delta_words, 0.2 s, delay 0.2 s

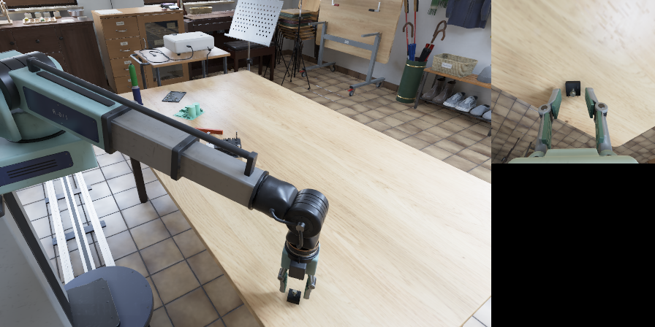R 117 630 443, 0 100 0, 95 0 -31, 42. Base. Camera 1428, 0 55 84, 100 -1 0

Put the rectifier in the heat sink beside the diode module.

R right 1 down 22
